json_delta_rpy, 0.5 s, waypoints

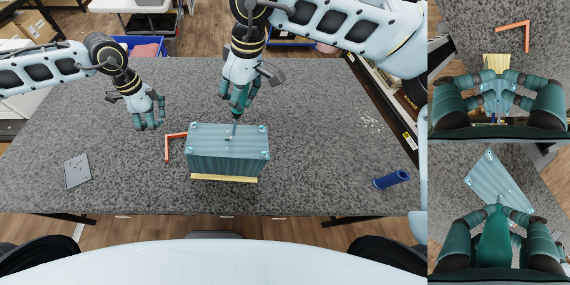R 443 -60 1120, 2 0 -100, -70 71 -1, 7, tips 22 -11 128, 19 12 129, -19 4 126, -19 -8 127. L 455 173 1019, -1 -21 -98, 100 -7 0, 8, tips 19 12 109, 19 -12 109, -19 -12 110, -19 12 110. Base. Head 0 58. Camera 124 1 1435, 53 0 -85, 0 -100 0

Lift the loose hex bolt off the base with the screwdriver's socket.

{"right": {"position": {"x": -4.0, "y": 4.0, "z": -6.0}, "rotation": {"roll": 0.7, "pitch": -0.1, "yaw": -0.1}, "grip": 0.00, "thumb": {"thumb_x": -4.0, "thumb_y": 19.1, "thumb_z": -10.3}, "index": {"index_x": 0.0, "index_y": -32.1, "index_z": -21.6}, "middle": {"middle_x": 0.0, "middle_y": -23.8, "middle_z": -16.8}, "ring": {"ring_x": 0.0, "ring_y": 26.7, "ring_z": -18.2}}, "left": {"position": {"x": -0.4, "y": 0.8, "z": -0.4}, "rotation": {"roll": 0.3, "pitch": -0.2, "yaw": 0.0}, "thumb": {"thumb_x": 0.0, "thumb_y": -0.4, "thumb_z": -0.1}, "index": {"index_x": 0.0, "index_y": 1.6, "index_z": -0.2}, "middle": {"middle_x": 0.0, "middle_y": 0.3, "middle_z": -0.1}, "ring": {"ring_x": 0.0, "ring_y": 0.1, "ring_z": -0.1}}, "head": {"pan": -0.7, "tilt": -0.4}}
